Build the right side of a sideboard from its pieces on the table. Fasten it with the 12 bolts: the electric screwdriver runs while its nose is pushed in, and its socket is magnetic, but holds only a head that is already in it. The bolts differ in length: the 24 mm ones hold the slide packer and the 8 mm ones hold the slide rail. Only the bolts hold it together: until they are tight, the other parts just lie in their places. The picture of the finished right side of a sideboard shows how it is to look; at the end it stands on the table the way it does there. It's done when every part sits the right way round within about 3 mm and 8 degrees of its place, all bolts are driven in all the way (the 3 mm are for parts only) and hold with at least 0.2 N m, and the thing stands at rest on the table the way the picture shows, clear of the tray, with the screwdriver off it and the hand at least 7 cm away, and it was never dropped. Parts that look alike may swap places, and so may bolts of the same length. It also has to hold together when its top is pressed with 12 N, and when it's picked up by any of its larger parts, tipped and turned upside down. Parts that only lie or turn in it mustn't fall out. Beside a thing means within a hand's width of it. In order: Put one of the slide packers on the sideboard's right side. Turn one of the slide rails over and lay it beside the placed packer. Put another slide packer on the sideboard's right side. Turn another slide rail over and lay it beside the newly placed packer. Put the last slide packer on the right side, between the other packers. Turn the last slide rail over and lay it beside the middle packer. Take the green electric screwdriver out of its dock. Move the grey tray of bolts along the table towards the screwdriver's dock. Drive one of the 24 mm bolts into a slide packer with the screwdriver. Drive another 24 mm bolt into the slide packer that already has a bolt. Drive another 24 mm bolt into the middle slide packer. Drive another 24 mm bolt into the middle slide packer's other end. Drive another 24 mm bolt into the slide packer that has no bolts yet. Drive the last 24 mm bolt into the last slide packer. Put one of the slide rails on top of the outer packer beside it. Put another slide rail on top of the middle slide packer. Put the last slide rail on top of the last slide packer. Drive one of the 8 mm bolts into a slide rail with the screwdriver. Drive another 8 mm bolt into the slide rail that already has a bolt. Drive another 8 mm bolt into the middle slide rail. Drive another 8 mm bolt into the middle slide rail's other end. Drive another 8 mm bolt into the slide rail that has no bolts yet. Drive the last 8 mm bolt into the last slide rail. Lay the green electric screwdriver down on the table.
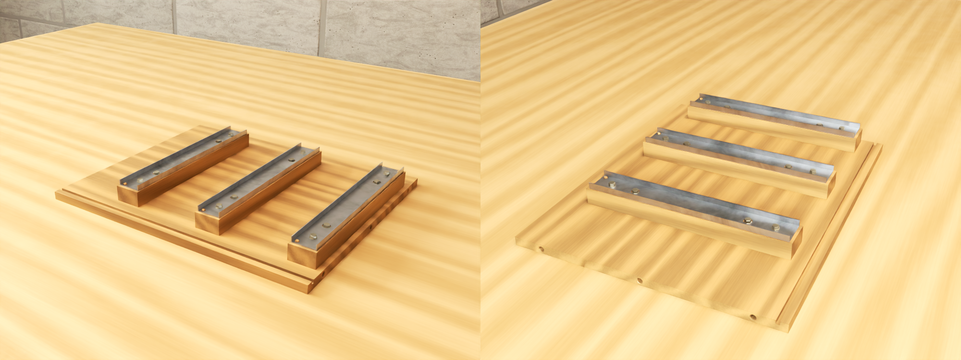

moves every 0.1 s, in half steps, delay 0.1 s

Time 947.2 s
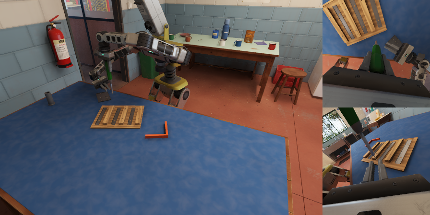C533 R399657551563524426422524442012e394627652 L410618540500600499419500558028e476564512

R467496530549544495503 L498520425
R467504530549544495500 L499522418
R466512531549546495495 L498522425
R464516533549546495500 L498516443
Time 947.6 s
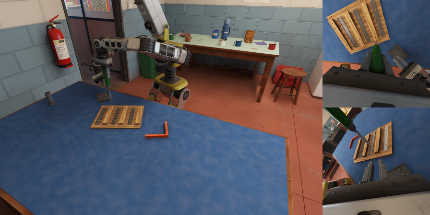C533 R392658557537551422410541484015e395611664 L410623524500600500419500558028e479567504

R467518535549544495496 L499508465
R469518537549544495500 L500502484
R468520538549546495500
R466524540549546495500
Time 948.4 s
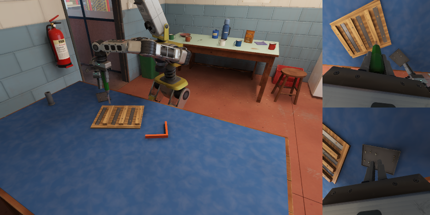C533 R377670575502596471436523574009e392608660 L410625517500600499419500558028e480570501

R478540539545542496500
R483530530535532499500e484512463
R487520521523522498500
R494508510511510499500
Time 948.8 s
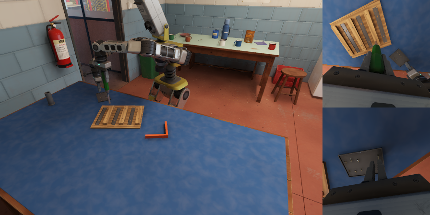C533 R373676581500600496456503590009e389611653 L410625517500600499419500558028e480570501

R500502503
hold
hold
hold
hold
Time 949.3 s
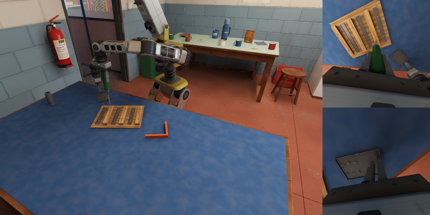C533 R373677582500600499458501591009e389612652 L410625517500600500419500558028e480570501

hold
hold
hold
hold
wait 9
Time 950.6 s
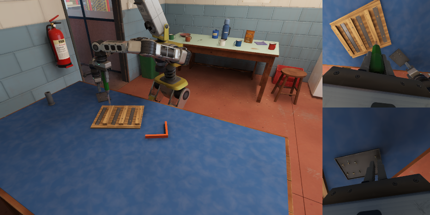C533 R373677582500600499458501591009e389612652 L410625517500600500419500558028e480570501

hold
hold
hold
hold
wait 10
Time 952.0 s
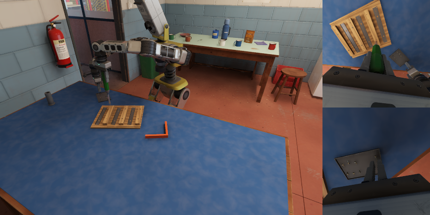C533 R373677582500600499458501591009e389612652 L410625517500600500419500558028e480570501

hold
hold
hold
hold
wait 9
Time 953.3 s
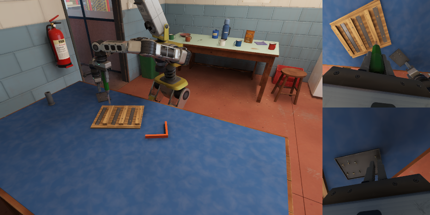C533 R373677582500600499458501591009e389612652 L410625517500600500419500558028e480570501

R502506501 L500504500e499496504
R504516501 L500512500
R503522500 L499518502
R501522498 L500518500
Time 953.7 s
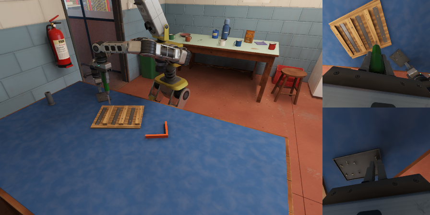C533 R373679582500600499458501591009e389612652 L410627517500600499419500558028e480570501

R500518500 L500516500
R500512500 L500510500
R500506500 L500504500
R500506500 L501504498
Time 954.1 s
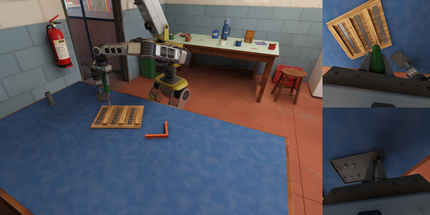C533 R373683582500600499458501591009e389614651 L410631517500600500419500558028e480571501

L500504500
L502506501
L502510501
L500512500
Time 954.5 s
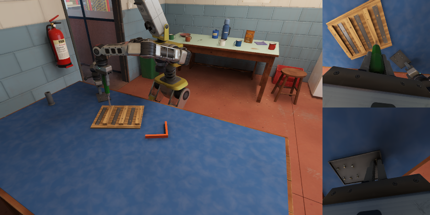C533 R373683582500600499458501591009e389614651 L410631517500600499419500558028e480571501

L500512500
L500512500
hold
hold
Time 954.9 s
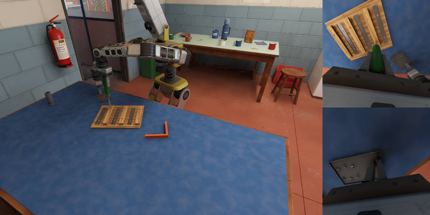C533 R373683582500600499458501591009e389614651 L410634517500600499419500558028e480572500

hold
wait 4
R502500501500500500503
R502500501500500500503
R500498503500500500496
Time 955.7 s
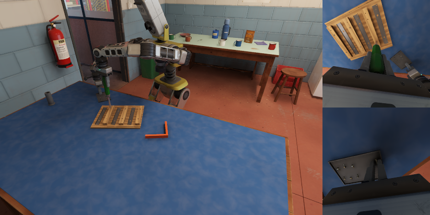C533 R373683581500600499458501591011e389614651 L410633517500600499419500558028e480572500

R497498503
R494500498
R493500496
R494502498
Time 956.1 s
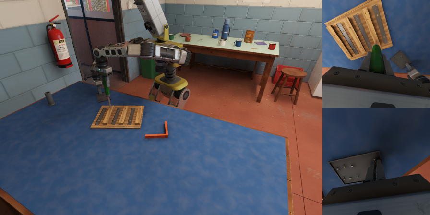C533 R372683582500600499458501591005e389614651 L410633517500600499419500558028e480572500

hold
R498504499
R500502500500500500495
R500502500
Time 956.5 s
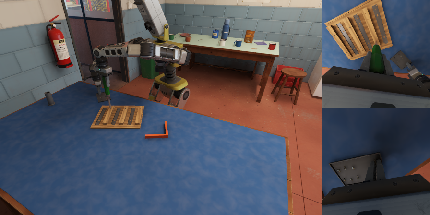C533 R372683581500600499458501591005e389614651 L410633517500600499419500558028e480572500

hold
hold
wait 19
R500498500 L500500500
R500480500 L500504500
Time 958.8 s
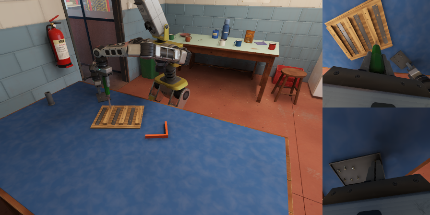C533 R371683581500600499458501591002e389614651 L410633517500600499419500558028e480572500

R503460497497498500500 L499510502
R511454483483484501500 L499512502
R520458470466470503500 L500510500
R528474461458460503500 L500512500
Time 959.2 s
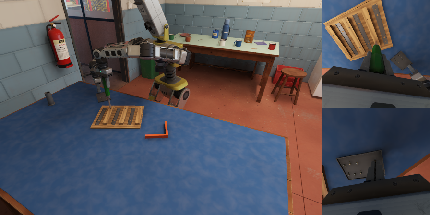C533 R373677580500600493454506588002e389612653 L410635517500600499419500558028e479573500

R533486455452456504500 L500514500
R535490453449454504500 L500514500
R536488455449454504500 L500514500
R538486456449454504500
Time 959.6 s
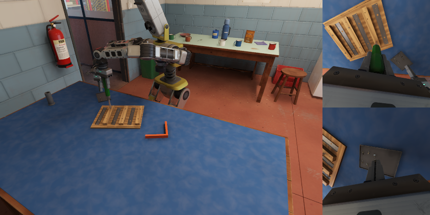C533 R380672570504592460428530562002e393609662 L410636517500600500418500558028e479574500

R539486457449454504500
R536488457449456504500 L500512500
R537486460451456505500
R538484461451454505500
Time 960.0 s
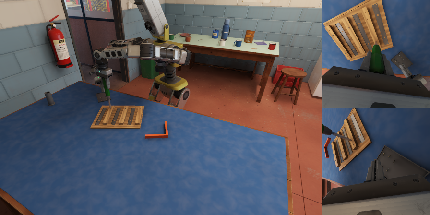C533 R388669561520571433412544520002e395609665 L410636517500600499419501558028e479574500

R541486461449454504500
R542486463449454504500
R541484464448454506500 L500512500
R541482467448454506500
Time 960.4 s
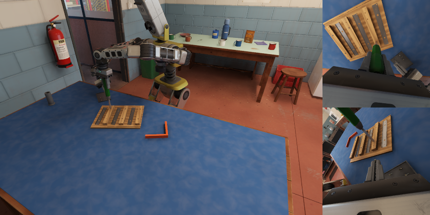C533 R397666553543544422412539474002e395618661 L410637517500600499419501558028e479574500

R540482468451454505500
R540484471451454505500
R539486473452456504500 L499512502
R531490479462466504500
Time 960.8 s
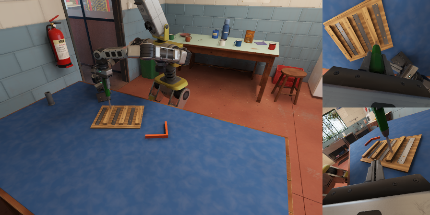C533 R406662546569517429427518434002e396633649 L410637517500600499419501558028e479574500

R521494484473476504500e500518450
R512498492486486501500 L500512500
hold
hold
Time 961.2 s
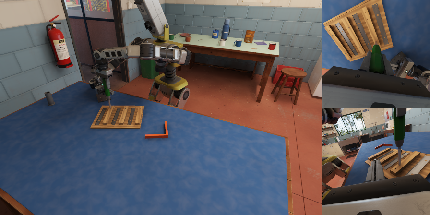C533 R411660543581504442442500419002e396639637 L410637517500600499419501558028e479574500

hold
L500512500
hold
hold
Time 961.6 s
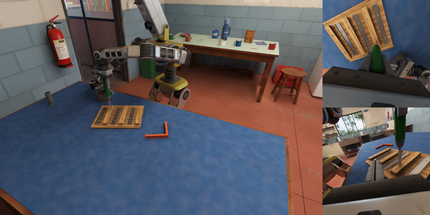C533 R411660543581504442442500419002e396639637 L410637517500600499419501558028e479574500

hold
L500512500
hold
hold
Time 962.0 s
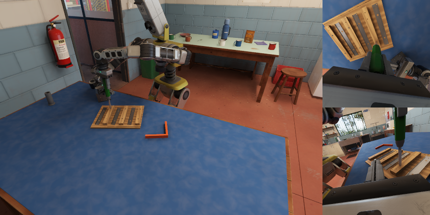C533 R411660543581504442442500419002e396639637 L410637517500600499419501558028e479574500

L500512500
R498500499499500502500
hold
R498500499500500500500 L500512500
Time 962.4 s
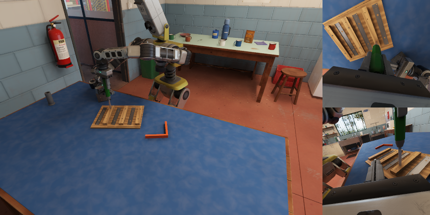C533 R411660543581505442442500419002e396639637 L410637517500600499419501558028e479574500

R500500500
hold
L500512500
hold
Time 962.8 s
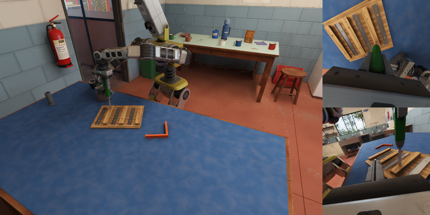C533 R411660543581505442442500419002e396639637 L410637517500600499419501558028e479574500

hold
L500512500
hold
hold
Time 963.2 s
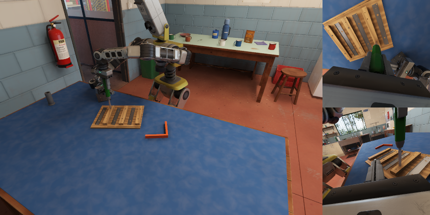C533 R411660543581505442442500419002e396639638 L410637517500600499419501558028e479574500

L500512500
hold
hold
L500512500
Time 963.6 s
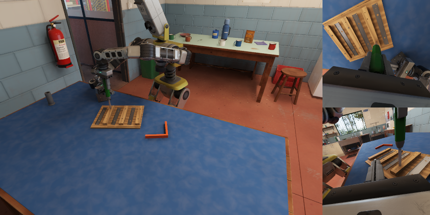C533 R411660543581505442442500419002e396639638 L410638517500600499419501558028e479574500

hold
hold
L500512500
hold
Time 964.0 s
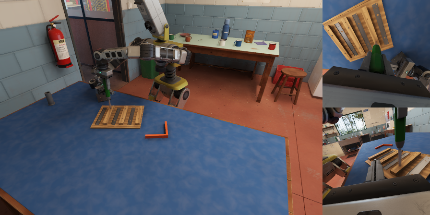C533 R411660543581505442442500419002e396639638 L410638517500600499419501558028e479574500

hold
L500512500
hold
hold
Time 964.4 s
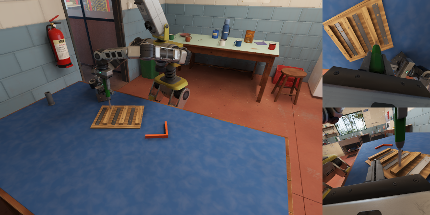C533 R411660543581505442442500419002e396639638 L410638517500600499419500558028e479574500

hold
hold
hold
hold
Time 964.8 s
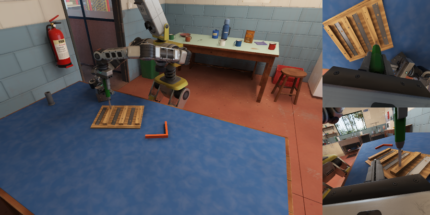C533 R411660543581505442442500419002e396639637 L410638517500600499418501557028e479574500

hold
hold
L500508500500498500500
L500500500500494500500
L502490501501492498500
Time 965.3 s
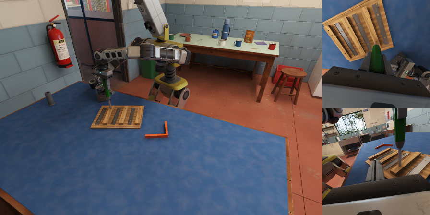C533 R411660543581505442442500419002e396639638 L410638517500600499418501557028e479574500

L502488501501494498500
L502486501
L502484501
hold
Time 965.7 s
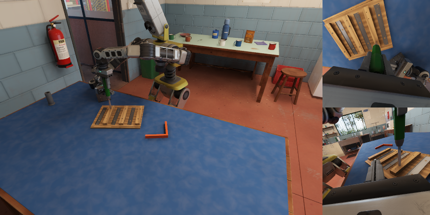C533 R411660543581505442442500419002e396639638 L410636517500600499416501554028e479573500

hold
hold
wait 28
L500494500
L500474500
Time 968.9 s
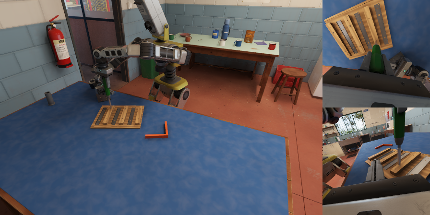C533 R411660543581505442442500419002e396639638 L410635517501600499416501554028e479573500

L500448500
L500422503
L500410513
L501424545499502502500
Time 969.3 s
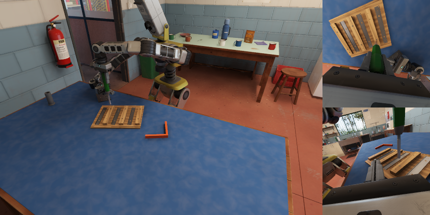C533 R411660543581505442442500419002e396639637 L410622518501600500416501554028e480566503

L502448578499504502500
L504472598500506500500
L502488596
L501504572500504500500
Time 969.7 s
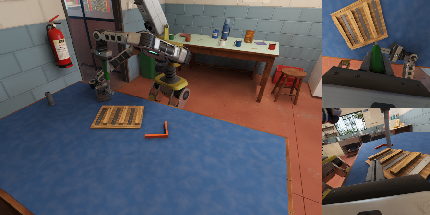C533 R411660543581505442442500419002e396639637 L410613532500600499417501556028e478562509

L501510545
L500508518
hold
hold
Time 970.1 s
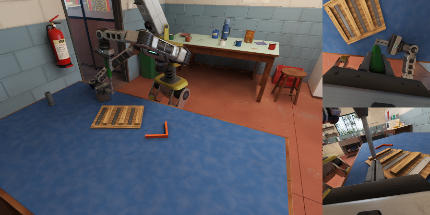C533 R411660543581505442442500419002e396639637 L410614543500600499418501558028e476562514

hold
hold
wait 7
L500504500
L500510500501500498500
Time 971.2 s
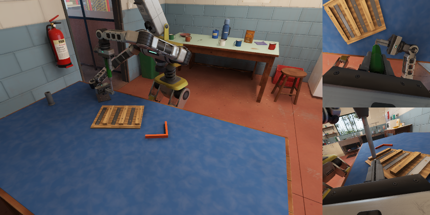C533 R411660543581505442442500419002e396639638 L410614543500600499418501558028e476562514

L500510500
L498506499
R500498500 L498502499
L500502497
